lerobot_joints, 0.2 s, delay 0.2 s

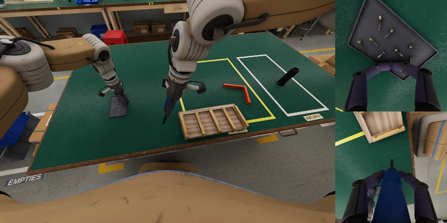R joints 119 2 -102 99 -63 24 23, 340 -2 166, -3 19 -98, -98 17 6, 25, tips 0 -20 146, 0 22 146. L joints 93 15 -115 50 -70 21 -2, 495 250 0, -6 -7 -100, 65 76 -9, 0, tips 0 7 128, 0 -7 129. Torso joints 419. Base. Head 0 57. Camera 100 1 515, 54 0 -84, 0 -100 0
{"right_j1.pos": 119.2, "right_j2.pos": 1.7, "right_j3.pos": -102.0, "right_j4.pos": 98.9, "right_j5.pos": -62.6, "right_j6.pos": 23.7, "right_j7.pos": 22.8, "right_grip.pos": 20, "right_thumb_x.pos": 0.0, "right_thumb_y.pos": -19.8, "right_thumb_z.pos": 145.9, "right_index_x.pos": 0.0, "right_index_y.pos": 21.7, "right_index_z.pos": 146.5, "left_j1.pos": 92.8, "left_j2.pos": 14.8, "left_j3.pos": -115.2, "left_j4.pos": 50.3, "left_j5.pos": -70.3, "left_j6.pos": 20.8, "left_j7.pos": -2.5, "left_grip.pos": 0, "left_thumb_x.pos": 0.0, "left_thumb_y.pos": 7.5, "left_thumb_z.pos": 127.7, "left_index_x.pos": 0.0, "left_index_y.pos": -7.1, "left_index_z.pos": 128.7, "t1.pos": 419.4, "forward.pos": 0.0, "left.pos": 0.0, "turn_left.pos": 0.0, "pan.pos": 0.0, "tilt.pos": 57.1}

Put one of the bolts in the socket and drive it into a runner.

{"right_j1.pos": 119.3, "right_j2.pos": 1.8, "right_j3.pos": -101.9, "right_j4.pos": 98.9, "right_j5.pos": -62.7, "right_j6.pos": 23.9, "right_j7.pos": 22.9, "right_grip.pos": 8, "right_thumb_x.pos": 0.0, "right_thumb_y.pos": 7.1, "right_thumb_z.pos": 133.7, "right_index_x.pos": 0.0, "right_index_y.pos": -18.3, "right_index_z.pos": 123.5, "left_j1.pos": 93.1, "left_j2.pos": 14.8, "left_j3.pos": -115.1, "left_j4.pos": 50.4, "left_j5.pos": -70.6, "left_j6.pos": 21.1, "left_j7.pos": -2.6, "left_grip.pos": 0, "left_thumb_x.pos": 0.0, "left_thumb_y.pos": 6.0, "left_thumb_z.pos": 127.8, "left_index_x.pos": 0.0, "left_index_y.pos": -4.5, "left_index_z.pos": 127.6, "t1.pos": 419.3, "forward.pos": 0.0, "left.pos": 0.0, "turn_left.pos": 0.0, "pan.pos": 0.0, "tilt.pos": 57.1}
